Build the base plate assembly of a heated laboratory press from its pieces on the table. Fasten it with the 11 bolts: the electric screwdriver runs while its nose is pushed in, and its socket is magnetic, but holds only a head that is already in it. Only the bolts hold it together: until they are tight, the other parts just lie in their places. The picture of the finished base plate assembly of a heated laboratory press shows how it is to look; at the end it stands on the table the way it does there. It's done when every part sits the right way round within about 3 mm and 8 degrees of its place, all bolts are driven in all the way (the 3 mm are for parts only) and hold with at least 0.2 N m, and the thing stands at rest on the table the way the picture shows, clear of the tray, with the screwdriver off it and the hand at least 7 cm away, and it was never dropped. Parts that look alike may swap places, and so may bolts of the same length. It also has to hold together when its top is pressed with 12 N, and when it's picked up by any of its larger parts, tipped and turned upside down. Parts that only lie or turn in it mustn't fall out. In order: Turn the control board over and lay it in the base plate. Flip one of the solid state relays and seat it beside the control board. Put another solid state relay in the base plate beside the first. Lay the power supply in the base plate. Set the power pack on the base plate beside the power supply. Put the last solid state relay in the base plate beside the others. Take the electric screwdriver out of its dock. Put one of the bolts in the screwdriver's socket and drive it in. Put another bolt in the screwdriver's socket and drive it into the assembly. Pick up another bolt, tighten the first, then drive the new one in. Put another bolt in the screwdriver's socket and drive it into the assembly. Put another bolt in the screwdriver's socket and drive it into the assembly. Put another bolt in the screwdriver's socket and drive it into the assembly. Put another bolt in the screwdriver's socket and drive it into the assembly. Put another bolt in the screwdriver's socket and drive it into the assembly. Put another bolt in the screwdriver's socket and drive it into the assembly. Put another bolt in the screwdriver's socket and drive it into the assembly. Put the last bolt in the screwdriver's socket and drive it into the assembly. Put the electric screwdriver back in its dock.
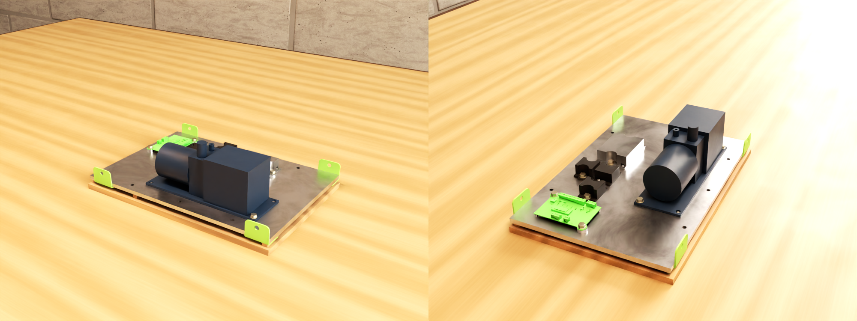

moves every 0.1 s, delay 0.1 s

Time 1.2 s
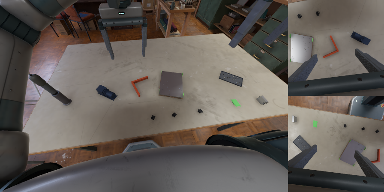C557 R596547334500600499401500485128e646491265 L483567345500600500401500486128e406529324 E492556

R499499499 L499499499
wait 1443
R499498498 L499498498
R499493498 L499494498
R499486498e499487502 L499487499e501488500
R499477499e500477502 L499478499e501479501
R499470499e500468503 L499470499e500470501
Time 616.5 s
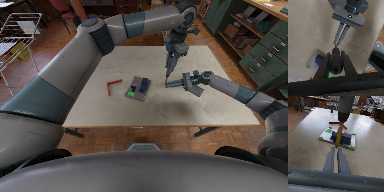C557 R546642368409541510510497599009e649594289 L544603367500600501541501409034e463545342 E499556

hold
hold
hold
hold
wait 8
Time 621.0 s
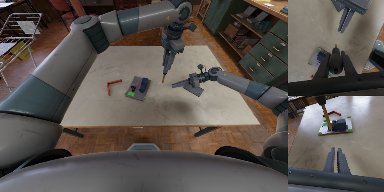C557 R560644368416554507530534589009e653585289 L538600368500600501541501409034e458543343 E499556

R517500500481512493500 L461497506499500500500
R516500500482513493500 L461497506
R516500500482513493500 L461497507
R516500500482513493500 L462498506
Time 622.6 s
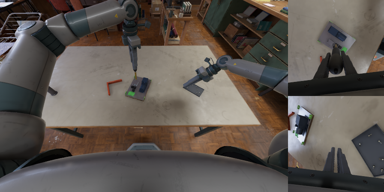C557 R584645369442581501581558504009e656568293 L489601377500600500541500409034e415545339 E499556

R517500499487517492500 L493520500
R517499499487518492500 L496521499
R517499500487518491500 L499522498
R518499500488518491500 L499522498
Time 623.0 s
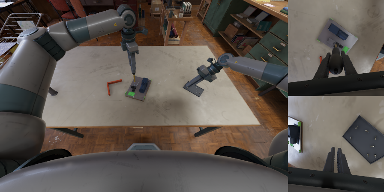C557 R590646369450586499584549478009e656565294 L487609378500600500541500409034e412550338 E499556

R517499501489518491500 L500521498
R518499500489519491500 L499519499
R517499500489519491500 L499514499
R518499500490519491500 L499510499
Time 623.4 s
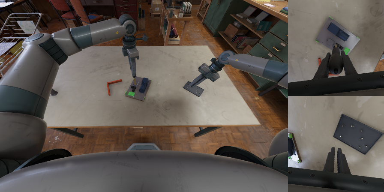C557 R596646369458591497581536454009e655562295 L487616378500600500541500409034e412554338 E499556

R518501499490519491500 L499507499
R518501500491520490500 L499504499
R517501500491520490500
R517502500492520490500 L499500499
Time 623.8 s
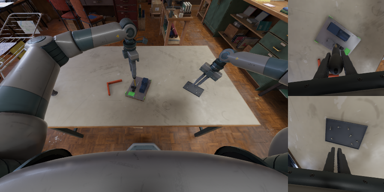C557 R603647370467594494571521433009e655560296 L487619378500600500541500409034e411556338 E499556

R517505500492520491500 L499500499
R517509500493520491500 L499500499
R516515499494518491500e493500511 L499500499
R514522499495516492500
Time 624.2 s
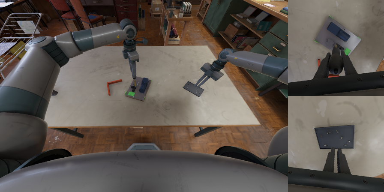C557 R609649370475597492555507417009e654559298 L487620378500600500541500409034e411557338 E499556

R510524499496512494500
R505522500498507496500
R502516499
hold
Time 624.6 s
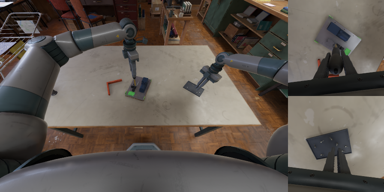C557 R612656370481598491544500410009e652560301 L487619378500600500541500409034e411556338 E499556

hold
hold
hold
hold
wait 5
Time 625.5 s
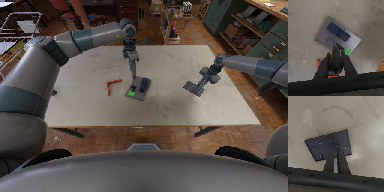C557 R612658370481598491544500410009e651561301 L487619378500600500541500409034e411556338 E499556

hold
hold
R499499499
hold
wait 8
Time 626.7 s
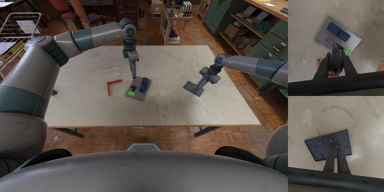C557 R612658370481598491544500410009e651561301 L487619378500600500541500409034e411556338 E499556

hold
hold
hold
hold
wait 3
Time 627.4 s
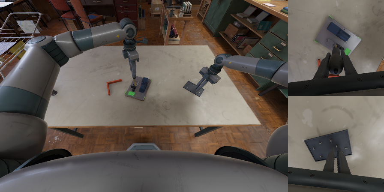C557 R612658370481598491544500410009e651561301 L487619378500600500541500409034e411556338 E499556

hold
hold
hold
hold
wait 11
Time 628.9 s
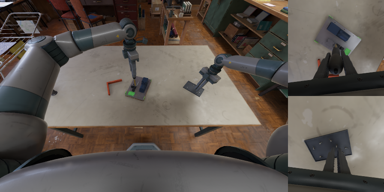C557 R612658370481598491544500410009e651561301 L487619378500600500541500409034e411556338 E499556

hold
hold
hold
hold
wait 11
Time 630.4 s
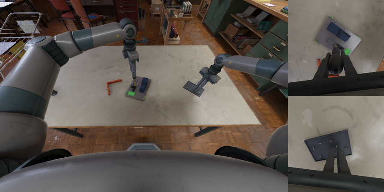C557 R612658370481598491544500410009e651561301 L487619378500600500541500409034e411556338 E499556

hold
hold
hold
hold
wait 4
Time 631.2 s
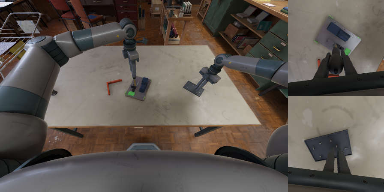C557 R612658370481598491544500410009e651561301 L487619378500600500541500409034e411556338 E499556

hold
hold
hold
hold
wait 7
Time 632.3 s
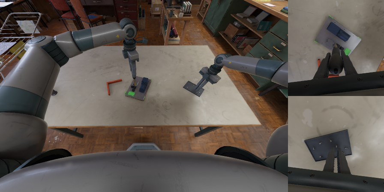C557 R612658370481598491544500410009e651561301 L487619378500600500541500409034e411556338 E499556

hold
hold
hold
hold
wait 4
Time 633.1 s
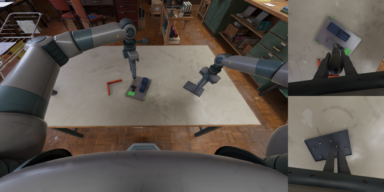C557 R612658370481598491544500410009e651561301 L487619378500600500541500409034e411556338 E499556

hold
hold
hold
hold
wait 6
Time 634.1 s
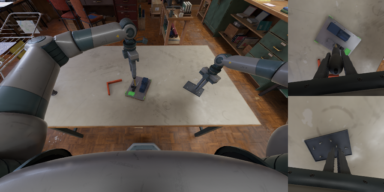C557 R612658370481598491544500410009e651561301 L487619378500600500541500409034e411556338 E499556

hold
hold
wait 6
R498500500500501500500 L499499498
R497501500
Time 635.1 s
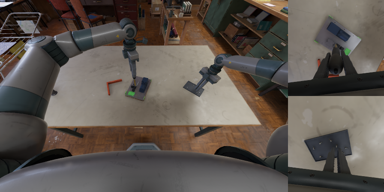C557 R612658370481598491544500410009e651561301 L487619378500600500541500409034e411556338 E499556

R497503499 L499500498
R499503499500501500500
R500503498
R500503499 L499499499
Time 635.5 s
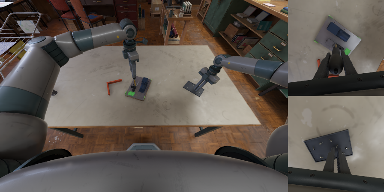C557 R612660370481598491542500409009e651561301 L487620378500600500541500409034e411557338 E499556

R499503499
R499503499
R499502498
R499498499
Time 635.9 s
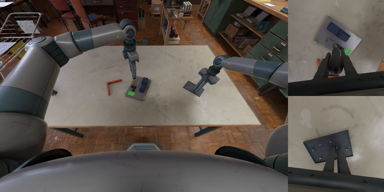C557 R612661370481598491542500409009e651562302 L487620378500600500541500409034e411557338 E499556

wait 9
R499499498
hold
hold
hold
hold
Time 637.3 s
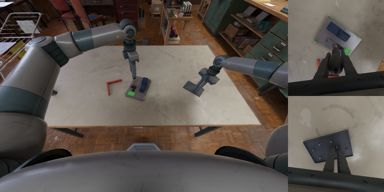C557 R612661370481598491542500409009e651562301 L487620378500600500541500409034e411557338 E499556

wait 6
R501498499
L500499498
R501499499 L499500498
L499501498
R499500500 L499501499
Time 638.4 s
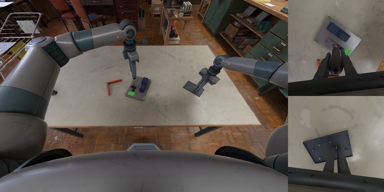C557 R612661370481598491542500409009e651562301 L487620377500600500541500409034e411557338 E499556

R499500500500500500497
hold
R499500499500500500497 L499500499
hold
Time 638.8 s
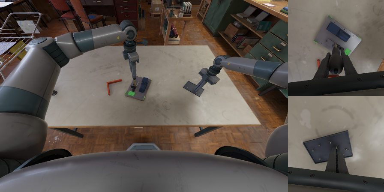C557 R612661370481598491542500409002e651562302 L487621378500600500541500409034e412557338 E499556

L499499499
R499500499501500499509
hold
hold
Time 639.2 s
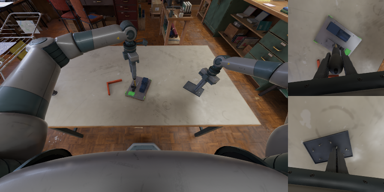C557 R612661370481598491542500409002e651562302 L487621378500600500541500409034e411558338 E499556

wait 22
L499499498
hold
hold
L499499499
